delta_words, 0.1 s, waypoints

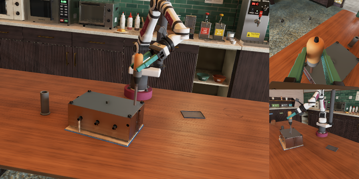R 29 281 1014, -73 54 -41, -49 1 87, 35. Camera 1355, 3 35 94, 100 -8 0

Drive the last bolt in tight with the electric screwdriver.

R right 23 up 1 away 68 cw 16 close 10
